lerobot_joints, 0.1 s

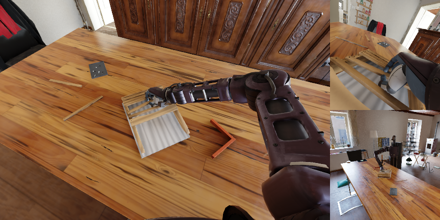R joints 82 25 -118 82 9 -6 109, 566 41 61, 0 47 -88, 84 49 26, 3, tips 15 27 90, 15 48 92, 5 37 53, -8 36 47, -18 36 43. Torso joints 631. Base. Head -4 53. Camera 126 -7 584, 60 -4 -80, -7 -100 0
{"j1.pos": 82.4, "j2.pos": 25.4, "j3.pos": -118.5, "j4.pos": 82.3, "j5.pos": 9.3, "j6.pos": -5.8, "j7.pos": 108.9, "grip.pos": 4, "thumb_x.pos": 14.7, "thumb_y.pos": 26.9, "thumb_z.pos": 90.4, "index_x.pos": 15.4, "index_y.pos": 48.0, "index_z.pos": 91.9, "middle_x.pos": 5.3, "middle_y.pos": 37.4, "middle_z.pos": 53.1, "ring_x.pos": -8.4, "ring_y.pos": 36.0, "ring_z.pos": 47.3, "little_x.pos": -18.1, "little_y.pos": 35.5, "little_z.pos": 42.9, "t1.pos": 630.9, "forward.pos": 0.0, "left.pos": 0.0, "turn_left.pos": 0.0, "pan.pos": -4.0, "tilt.pos": 53.1}

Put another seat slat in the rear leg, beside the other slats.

{"j1.pos": 82.3, "j2.pos": 25.5, "j3.pos": -118.4, "j4.pos": 82.4, "j5.pos": 9.2, "j6.pos": -5.9, "j7.pos": 108.9, "grip.pos": 0, "thumb_x.pos": 14.5, "thumb_y.pos": 32.7, "thumb_z.pos": 88.2, "index_x.pos": 16.6, "index_y.pos": 41.6, "index_z.pos": 88.2, "middle_x.pos": 5.3, "middle_y.pos": 37.5, "middle_z.pos": 53.0, "ring_x.pos": -8.9, "ring_y.pos": 35.5, "ring_z.pos": 46.9, "little_x.pos": -17.7, "little_y.pos": 35.1, "little_z.pos": 42.9, "t1.pos": 630.9, "forward.pos": 0.0, "left.pos": 0.0, "turn_left.pos": 0.0, "pan.pos": -4.0, "tilt.pos": 53.1}
